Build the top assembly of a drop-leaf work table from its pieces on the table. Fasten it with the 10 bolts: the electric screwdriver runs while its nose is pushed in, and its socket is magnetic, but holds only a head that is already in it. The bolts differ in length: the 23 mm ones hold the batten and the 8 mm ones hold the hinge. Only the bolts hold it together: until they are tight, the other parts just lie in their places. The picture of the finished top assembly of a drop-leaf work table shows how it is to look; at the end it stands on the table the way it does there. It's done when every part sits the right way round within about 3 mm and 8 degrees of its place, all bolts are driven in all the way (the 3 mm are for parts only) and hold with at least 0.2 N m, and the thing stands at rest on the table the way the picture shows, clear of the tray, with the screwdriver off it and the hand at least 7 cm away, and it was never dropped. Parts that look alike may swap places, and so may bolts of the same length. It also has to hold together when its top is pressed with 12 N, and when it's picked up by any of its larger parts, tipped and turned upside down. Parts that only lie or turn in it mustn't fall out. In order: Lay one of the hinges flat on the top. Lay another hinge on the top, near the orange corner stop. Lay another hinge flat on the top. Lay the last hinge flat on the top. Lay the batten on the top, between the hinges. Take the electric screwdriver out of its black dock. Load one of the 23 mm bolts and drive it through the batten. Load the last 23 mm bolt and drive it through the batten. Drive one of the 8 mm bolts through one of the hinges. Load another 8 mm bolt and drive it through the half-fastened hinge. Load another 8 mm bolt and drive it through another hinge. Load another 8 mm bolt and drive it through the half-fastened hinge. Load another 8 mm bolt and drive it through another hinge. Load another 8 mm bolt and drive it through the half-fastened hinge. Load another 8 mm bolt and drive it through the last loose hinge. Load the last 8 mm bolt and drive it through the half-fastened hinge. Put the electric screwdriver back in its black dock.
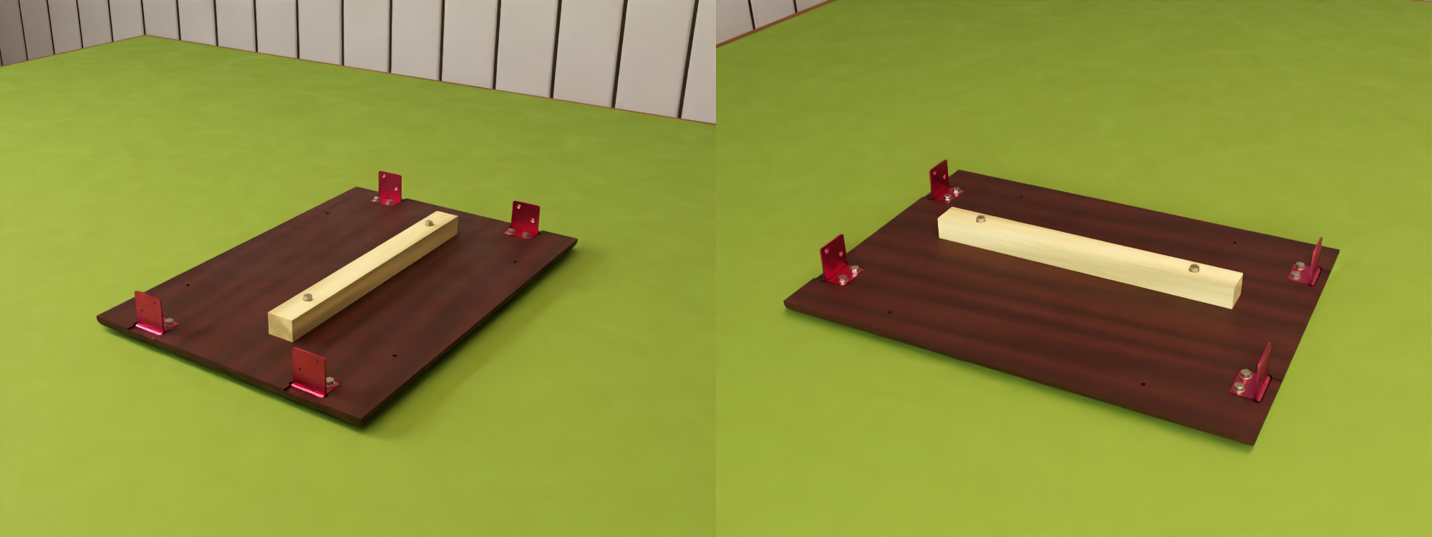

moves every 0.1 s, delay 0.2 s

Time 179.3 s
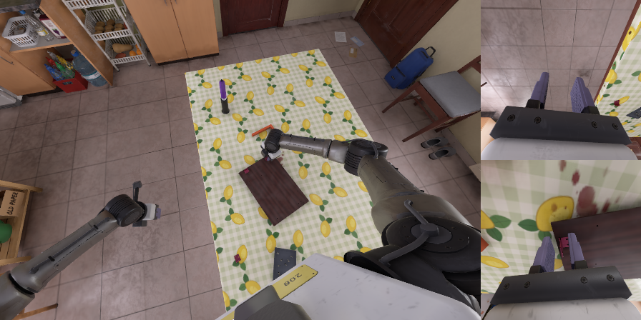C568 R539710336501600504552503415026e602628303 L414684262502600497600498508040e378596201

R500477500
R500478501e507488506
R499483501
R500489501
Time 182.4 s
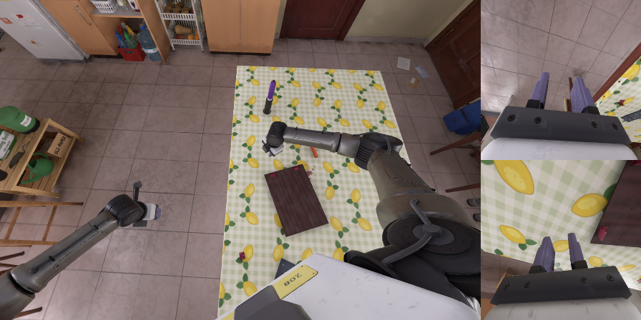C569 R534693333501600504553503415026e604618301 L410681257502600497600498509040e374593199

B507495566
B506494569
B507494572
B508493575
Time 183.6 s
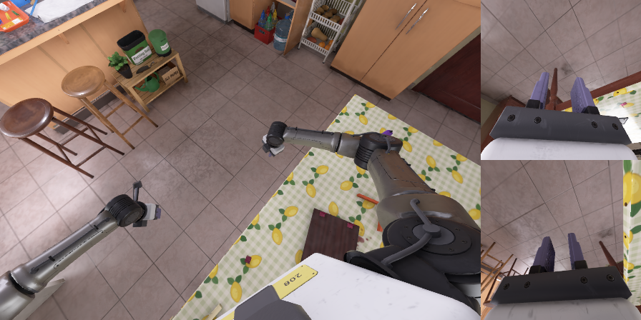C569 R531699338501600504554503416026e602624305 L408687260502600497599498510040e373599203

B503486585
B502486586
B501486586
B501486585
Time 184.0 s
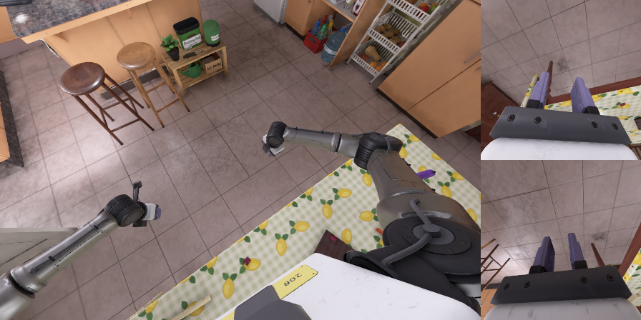C569 R535697336501600504554503416026e606622304 L412685259502600497599498511040e377597201

B500486585
B498487584
B497487582
B497488580
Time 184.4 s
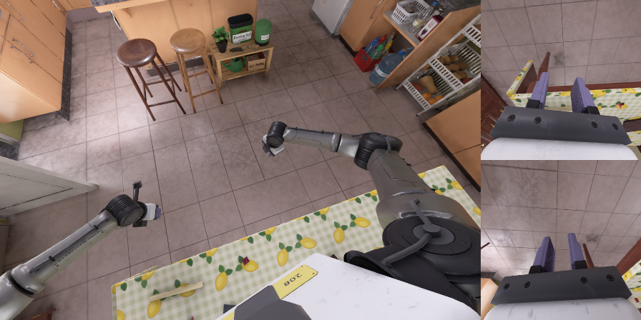C569 R532697332501600504554503416026e603622299 L408685256502600497600498510040e372596198

B497489579
B496490577
B496491574
B496492572
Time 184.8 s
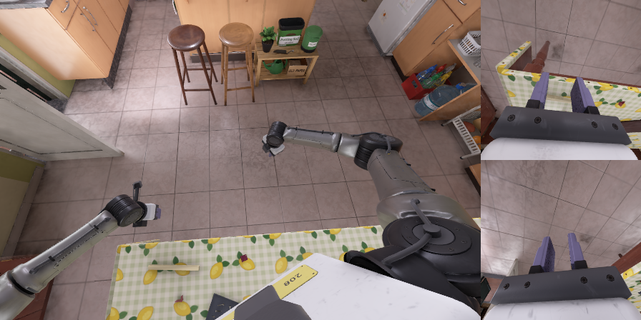C568 R530693339501600504554503416026e601619306 L406682261502600497599498510040e371593204

B495493570
B495493567
B496494564
B496495560
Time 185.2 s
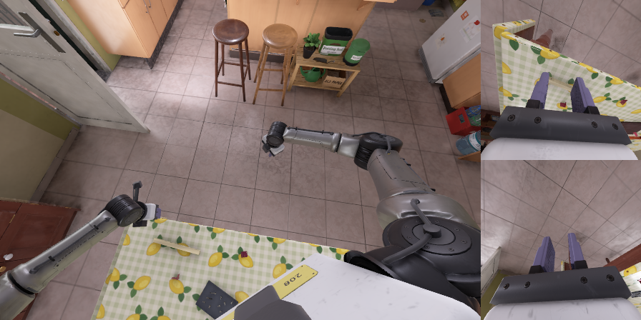C569 R533696333501600504553503415026e603621301 L409684256502600497600498510040e374596199

B496496557
B497497553
B497497549
B497497546
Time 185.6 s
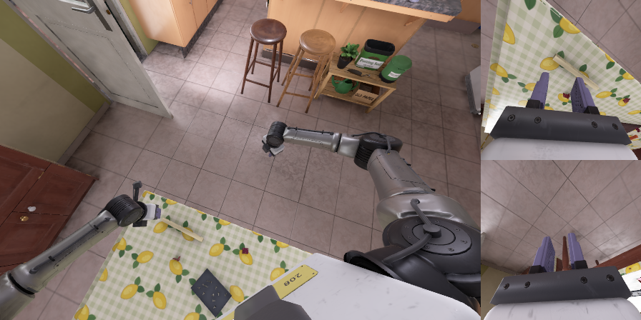C569 R535695334501600504553503415026e605620302 L411683258502600497600498509040e376595199

B497498542
B498499538
B498499533
B498499529
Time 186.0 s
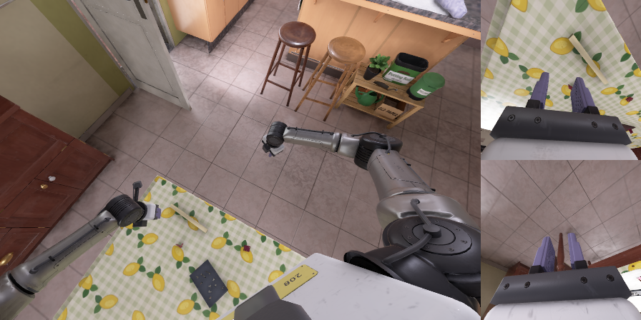C569 R537696333502600504552503415026e605621301 L412684258502600497600498508040e376595200

B499499525
B499499520
B499500515
B499500511
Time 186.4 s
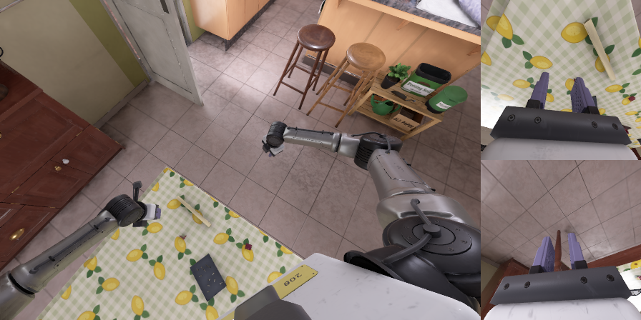C568 R532695337502600504552503415026e601620305 L407683262502600497600498508040e371595203

B500499506
hold
hold
hold
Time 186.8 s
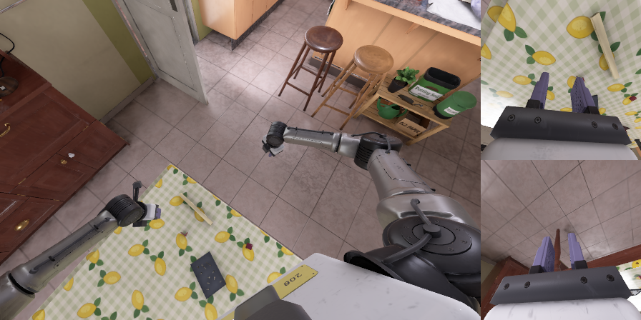C568 R533695336501600504551503414026e601620305 L408683263502600497600498507040e371595203

hold
hold
hold
hold
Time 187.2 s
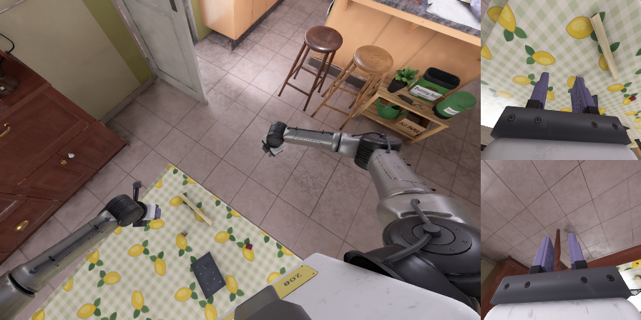C568 R533695336501600504551503414026e601620305 L408683263502600497600498507040e371595202

hold
hold
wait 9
L502502498497498500500
L504504495494495499503
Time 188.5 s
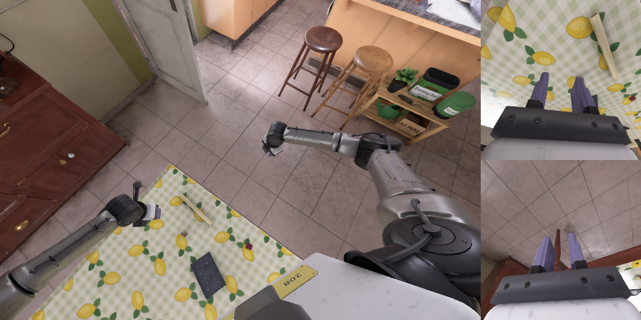C568 R533695336501600504551503414026e601620305 L408683263502600497600498507040e371595202

L507507492489491498500
L508510489485488497496
L511513486482485496500
L513514484480483495495
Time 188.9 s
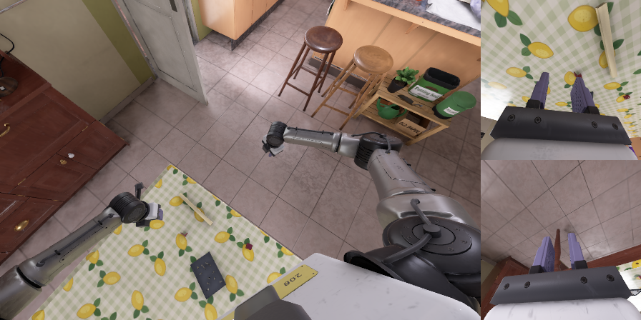C568 R533695336501600504551503414026e601620305 L410685260505599485598497518040e372596205

L515514484480483493500
L515513485480482492500
L515512486480482490500
L514512487481483489496
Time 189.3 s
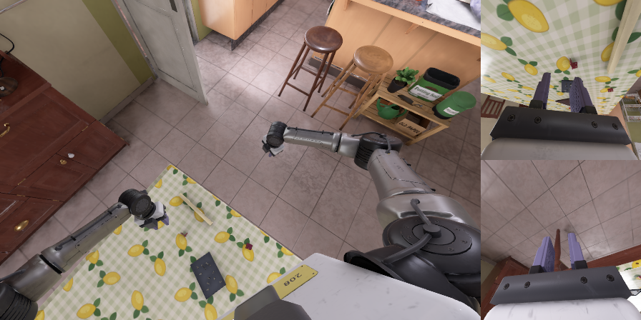C568 R533695336501600504551503414026e601620305 L416691252521589460590498543035e376602210

L514512488483483488500
L514512489484483487500
L511514490485483486500e512519501
L508516494486484486497
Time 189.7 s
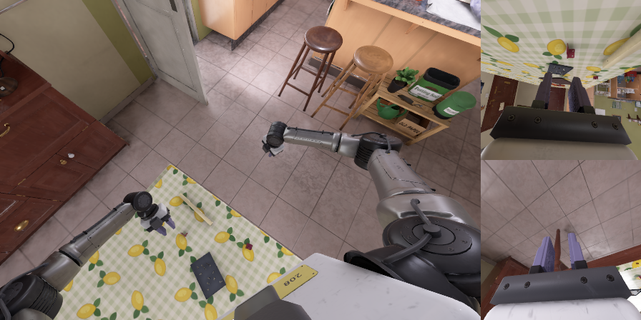C568 R533695336501600504551503414026e601620305 L424695247548570447575498566031e381611212

L505516497489487488507
L504516498492490491500
L502513499495494494500
L501510500498497497500
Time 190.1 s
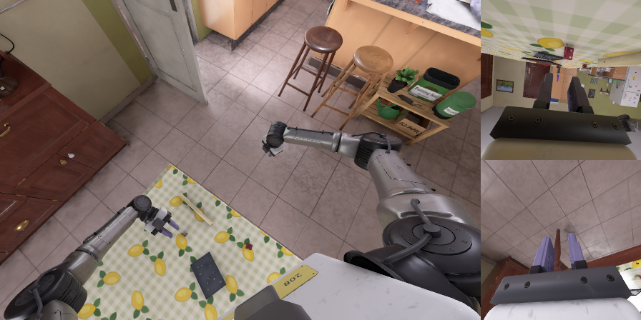C568 R533695336501600504551503414026e601620305 L427702245571547448559499581028e387620212

hold
L499501500500499500503
L499500500
L500500500500500501496
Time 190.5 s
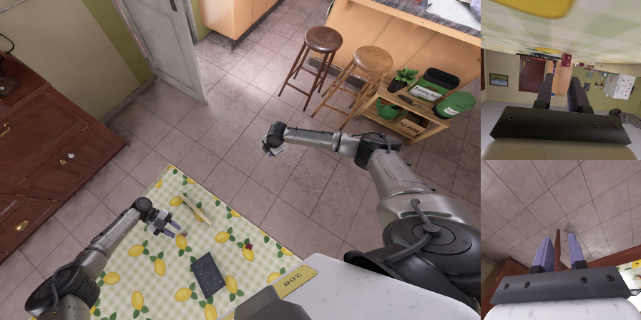C568 R533695336501600504551503414026e601620305 L428705245576542450555500583031e392624214

hold
L500500500
L499500499500500500506
hold
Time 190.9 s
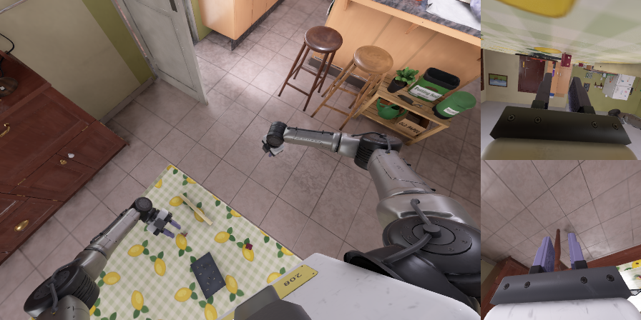C568 R533695336501600504551503414026e601620305 L428705245576543450555500584030e392624213

L500500500
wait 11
L500501500500500500497
L501502499
L503504498500499500490
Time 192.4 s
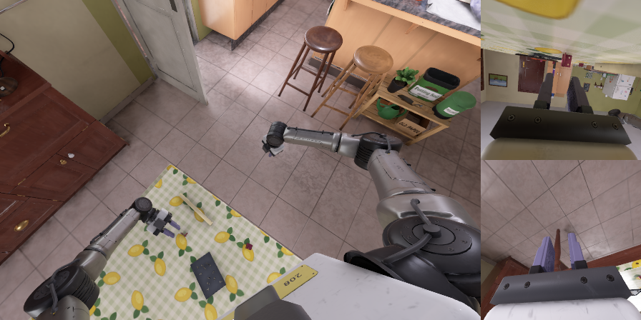C568 R533695336501600504551503414026e601620305 L428705245576543451555500584027e392624213

L505508497
L507511496500498500489
L507512496500498500500
L506512496500498500500
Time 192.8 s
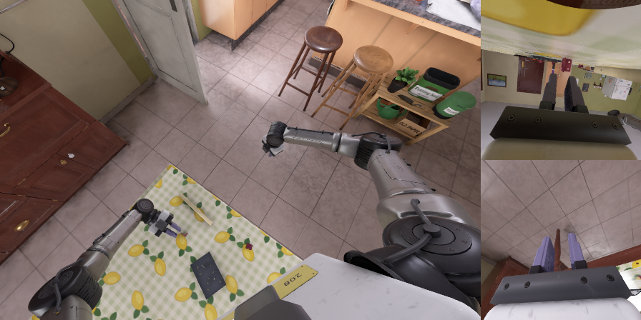C568 R533695336501600504551503414026e601620305 L429707244576543451554500584013e393626213

L505510497
L503507497
L502504498
L501502499
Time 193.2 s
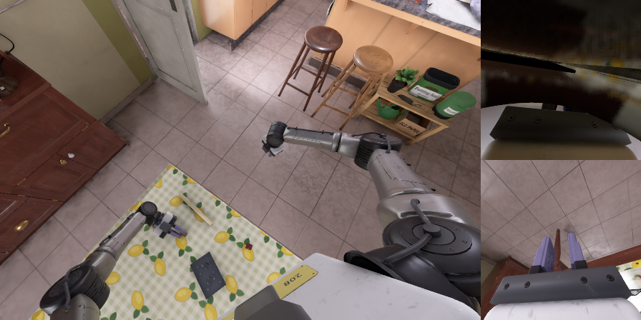C568 R533695336501600504551503414026e601620305 L432712242577543453552500586013e395629213

L501501500
hold
L500500500500500500487
hold
hold
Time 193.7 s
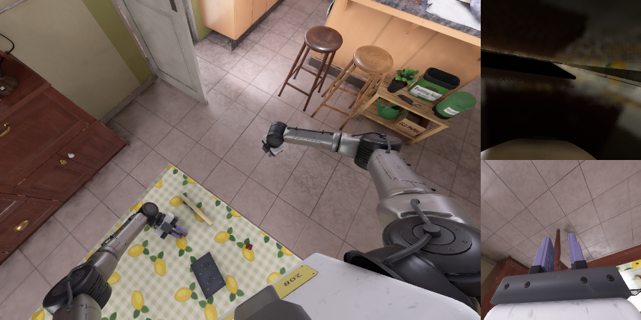C568 R533695336501600504551503414026e601620305 L432713242577543453552500586013e396629212

hold
hold
hold
hold
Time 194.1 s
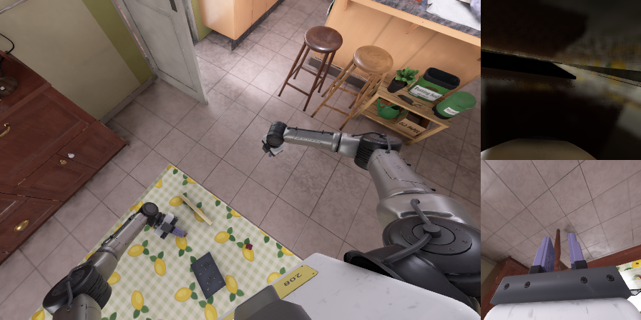C568 R533695336501600504551503414026e601620305 L432713242577543453552500586000e396629212

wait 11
L500496500
L500491500
L499483501
L499476501
L499472501e481482492
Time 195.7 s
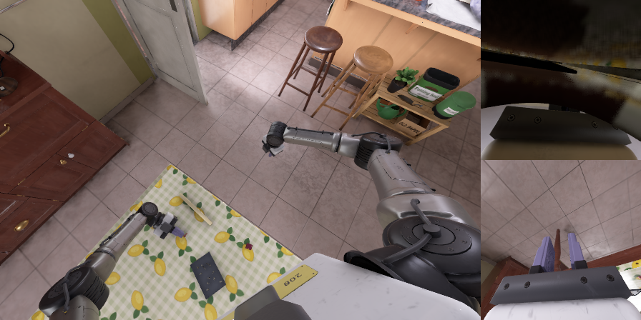C568 R533695336501600504551503414026e601620305 L432711242577543453552500586000e395628212

L500471501
L500476500
L501483500
L501492499
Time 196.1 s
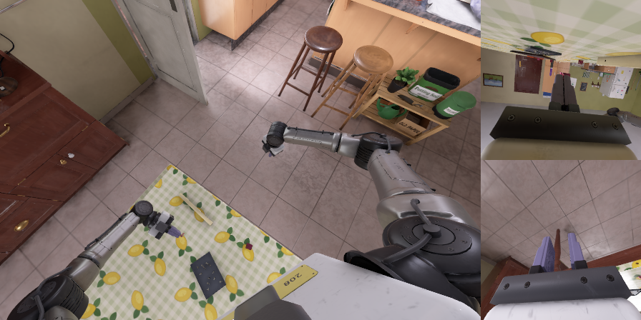C568 R533695336501600504551503414026e601620305 L432700242577543453552500586000e387621208

L500497500
hold
hold
hold
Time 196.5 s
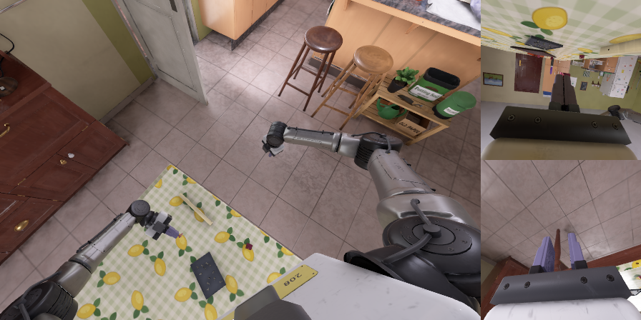C568 R533695336501600504551503414026e601620305 L432695242577543453552500586000e384619206

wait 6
B498499504
B493497513
B486494526
B480490538
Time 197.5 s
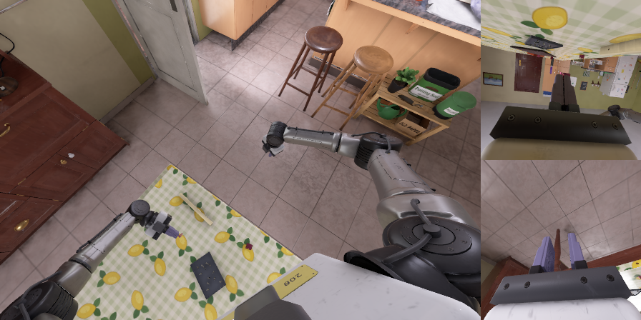C568 R533695337501600504552503414026e601620305 L432695242577543453552500586000e385619206

B473488548
B467487557
B463486565
B459487571
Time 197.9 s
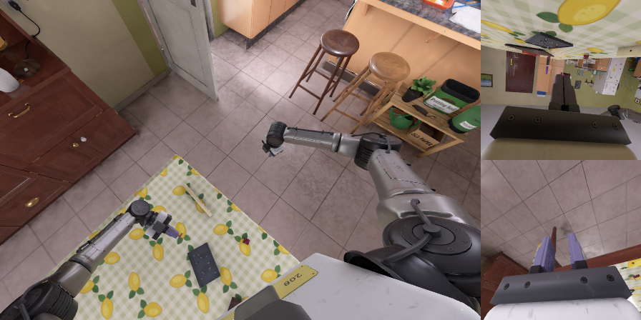C568 R536694336501600504554503416026e605620306 L438694238579543455549500587000e391618201

B455489574
B453491576
B453493575
B455496573
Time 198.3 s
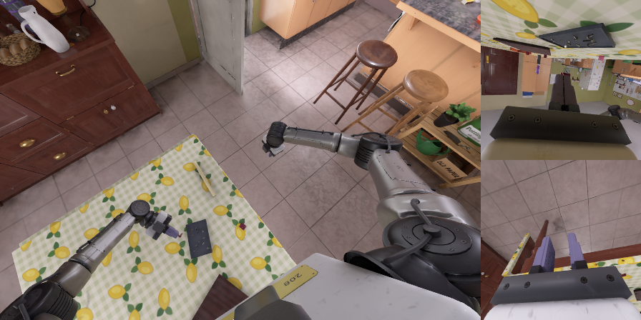C569 R537696331501600504554503416026e605622301 L439697234579543455549500587000e392620196

B458500569
B462502563
B467503555
B473504545
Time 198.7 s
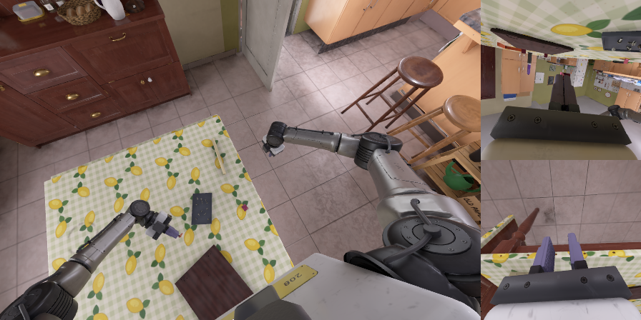C569 R536696332502600504553503415026e604621302 L437696235578543455550500587000e390620198

B480503535
L500500502 B487502524
B494502511
hold
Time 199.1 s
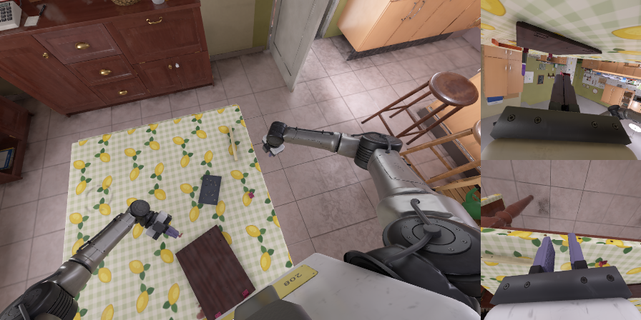C569 R535696333501600504553503415026e603621303 L436695237578543454550500586000e389619201

hold
hold
hold
hold
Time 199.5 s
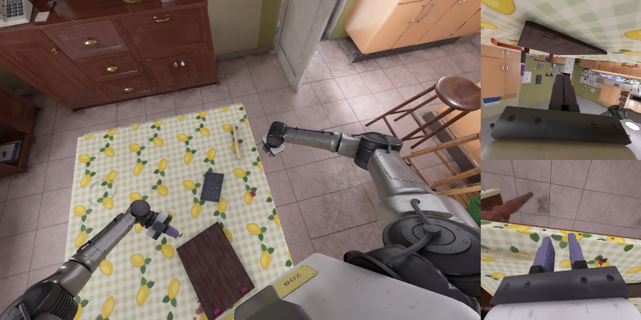C568 R536695334501600504551503414026e603621302 L435696239577543453552500586000e387620203

hold
hold
hold
hold
hold
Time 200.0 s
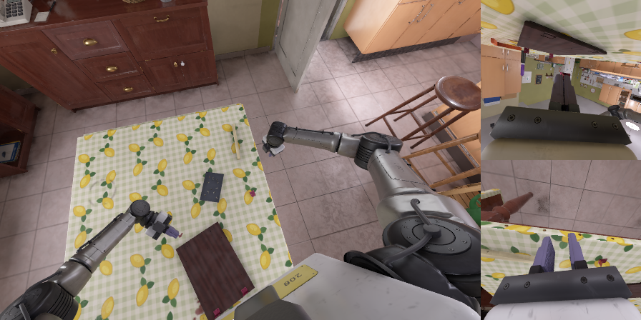C568 R536695333501600504551503414026e603621302 L435696239577543453552500586000e387620203

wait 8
R500500499500498500500 L500500499501502501500
R499500498500495500504 L500500498502504502500
R498500497500489500500 L499500497504508505500
R496500495500483500500 L499500495506513508500
R495501492500478500500 L499500493509517509500
